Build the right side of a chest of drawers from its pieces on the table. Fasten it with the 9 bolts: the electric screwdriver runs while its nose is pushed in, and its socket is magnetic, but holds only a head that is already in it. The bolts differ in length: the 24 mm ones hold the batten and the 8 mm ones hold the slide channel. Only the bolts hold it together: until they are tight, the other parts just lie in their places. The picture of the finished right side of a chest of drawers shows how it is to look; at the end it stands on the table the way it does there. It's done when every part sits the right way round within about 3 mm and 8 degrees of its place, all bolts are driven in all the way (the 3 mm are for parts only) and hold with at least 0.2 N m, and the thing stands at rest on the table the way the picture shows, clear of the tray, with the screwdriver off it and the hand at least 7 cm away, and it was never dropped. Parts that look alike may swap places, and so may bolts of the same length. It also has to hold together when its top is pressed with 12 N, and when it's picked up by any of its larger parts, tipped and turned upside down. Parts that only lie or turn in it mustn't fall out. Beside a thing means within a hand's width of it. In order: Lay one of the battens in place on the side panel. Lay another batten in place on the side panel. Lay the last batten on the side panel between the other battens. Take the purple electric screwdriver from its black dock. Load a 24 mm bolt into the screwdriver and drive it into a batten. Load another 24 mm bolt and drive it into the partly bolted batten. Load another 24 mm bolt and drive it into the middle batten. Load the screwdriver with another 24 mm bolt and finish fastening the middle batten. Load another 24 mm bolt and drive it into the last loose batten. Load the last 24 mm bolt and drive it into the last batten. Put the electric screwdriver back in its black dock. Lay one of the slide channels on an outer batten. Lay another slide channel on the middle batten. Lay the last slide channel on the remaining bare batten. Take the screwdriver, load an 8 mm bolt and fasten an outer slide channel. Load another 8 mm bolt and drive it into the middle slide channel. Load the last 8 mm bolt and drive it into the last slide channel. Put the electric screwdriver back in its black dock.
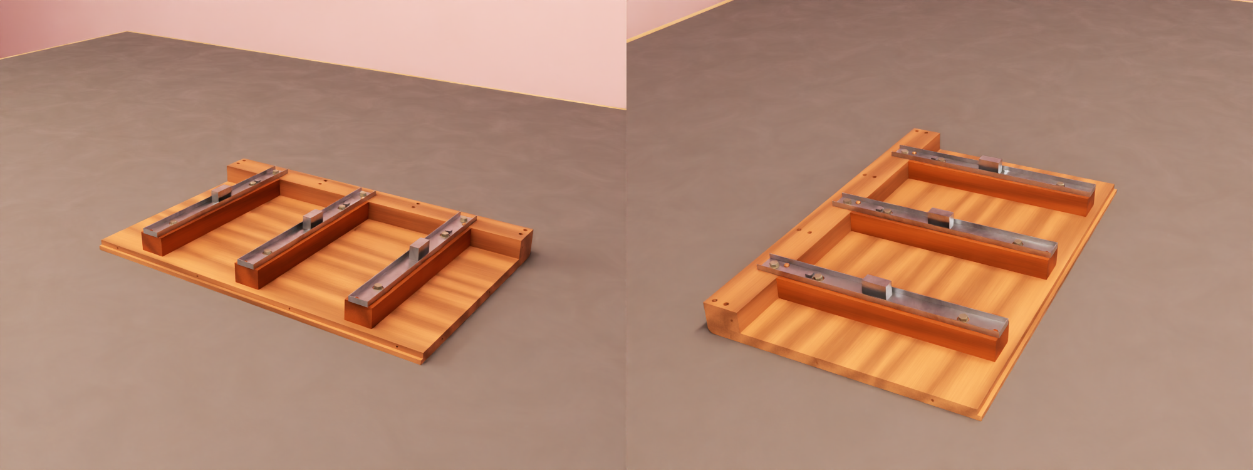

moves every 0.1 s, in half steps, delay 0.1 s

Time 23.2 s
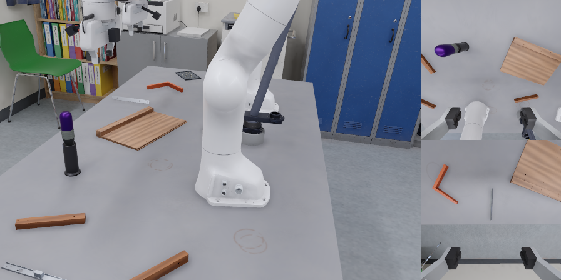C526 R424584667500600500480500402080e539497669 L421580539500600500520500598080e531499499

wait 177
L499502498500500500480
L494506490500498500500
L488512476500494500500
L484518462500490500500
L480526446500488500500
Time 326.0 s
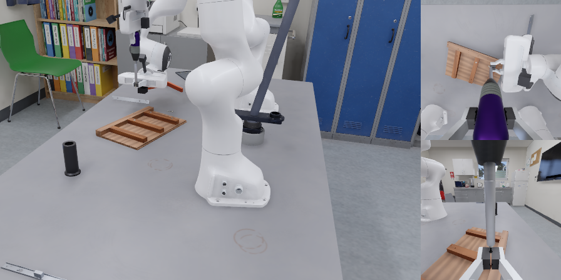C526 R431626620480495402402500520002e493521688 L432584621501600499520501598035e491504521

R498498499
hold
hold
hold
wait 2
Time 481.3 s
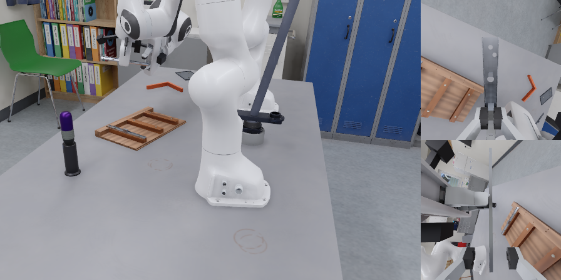C526 R437604626455530416482589541042e536498665 L421602622480591537494461592007e488504519

R524488548503498503500
R522490560509496507500
R520496570516494511518 L500496500
R511506584525490515500 L502492499
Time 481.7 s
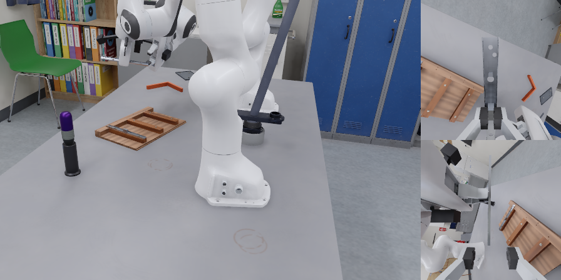C526 R442602636455531416479587544042e542497663 L421602622480591537494461592007e488504519

R502512594532486519500 L506492493498504501500
R494520600537482523500 L511498484494506500500
R492524602540480526500 L516508473490510499500
R492524602540478526500 L522524465485516500500
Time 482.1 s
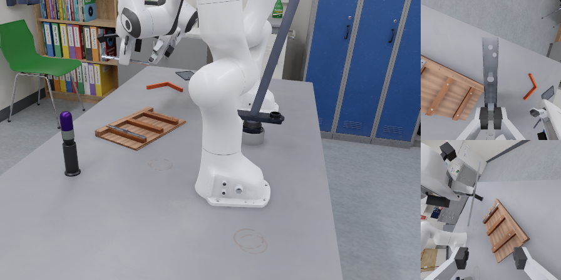C526 R443604655458543420463572558060e542497666 L422601620481591536496463593007e489503517

R494524602539478524500 L531542457482522499500
R499524606536478519500 L538564453478528498500
R507522608533478516500 L540578449476532497500
R513520608531478515500 L538584446474534495500
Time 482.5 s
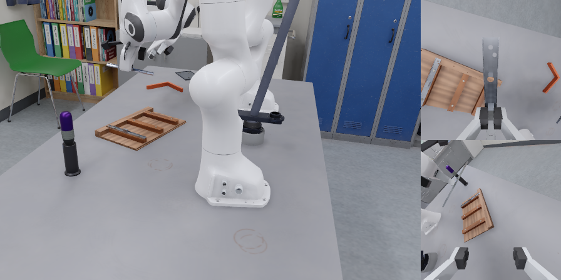C526 R443609676461557428442546567060e537497672 L428609612486595527511475596007e491502516

R520520605529478515500 L536582448474534495500
R527520603527480514500 L536580452475534493500
R531520602526480512500 L535578458477532493500
R536518602524480511500 L527574462481526493500
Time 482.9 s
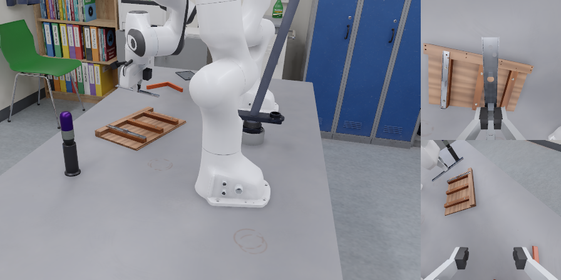C526 R447613699465568435427524564060e534498678 L436627601494599511535492593007e487504518

R542518599523480508500 L521570471487520494500
R547516599523480508500 L514564479491516495500
R552516596521480508500 L510554488495510496500
R557518591521480508500 L504542495
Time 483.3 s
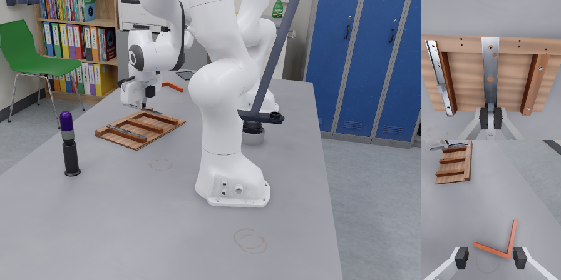C526 R456617720469576442416507554060e533499684 L441642594500600501550500586007e480509522

R562518588521480508500 L500530500
R568516584521480506500 L498520499
R573516581519478505500 L498512501
R576514578519478505500
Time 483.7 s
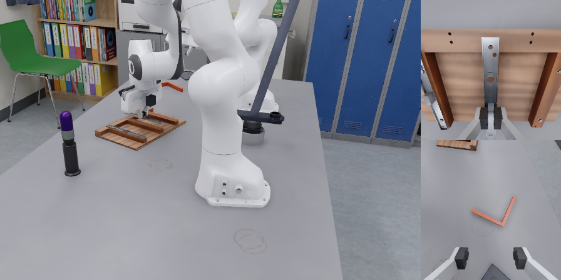C526 R471621741474583450408494539060e534500691 L441649593500600500551500586007e475513526

R579514572519478505500
R581514567521476506500 L501500498
R584518561522474504500
R589516559520474502500 L500500500
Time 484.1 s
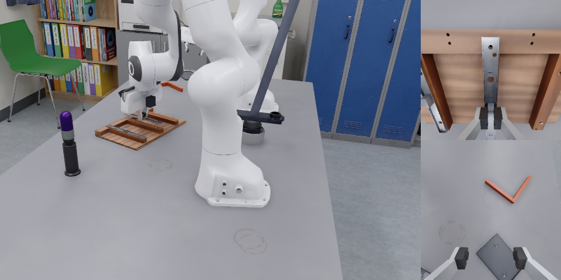C526 R486623754477587457404486522060e535501693 L441649594500600500552500586007e475513526

R592516555520474502500
R592518549522472504500
R594520541524468503500
R597520538525466501500
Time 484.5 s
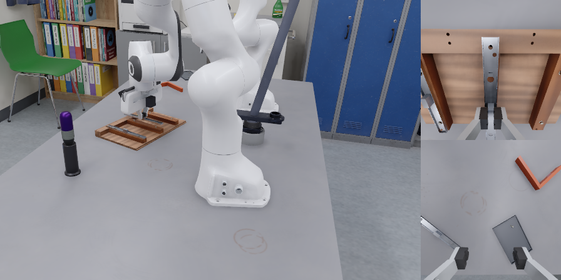C526 R505627766482592466402481499060e538501696 L441649594500600500552500586007e475513526

R598520534525462499500
R602522527525460499500
R600522520526458497500
R599522516526456495500
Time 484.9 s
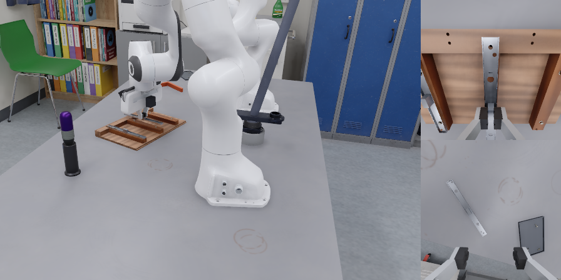C526 R527631773489597479407483469060e542501697 L441650594500600500552500586007e475513526

R592522514525456493500e521500506
R576522511521462493500
R554518507516470494500
R535512502512478495500
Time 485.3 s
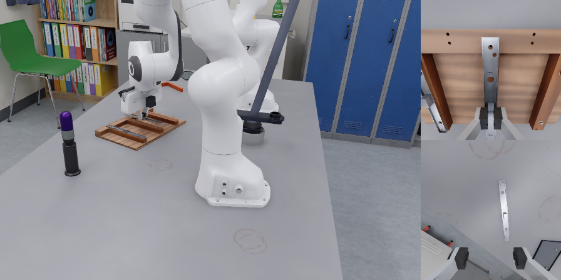C526 R546636776497600494421494439060e546502699 L441650594500600500552500586007e475513526

R519506499507488496500
R506502500505496497500
R501502498
hold
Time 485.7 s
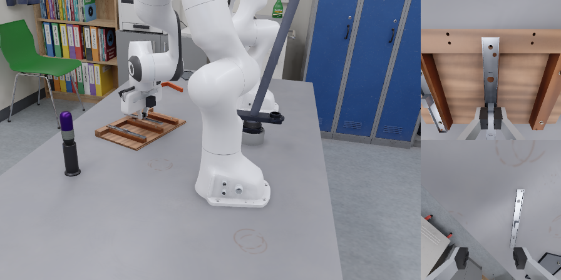C526 R551637776500600500428500430060e546502699 L441650594500600500552500586007e475513526

hold
hold
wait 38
L500504500
L500508500
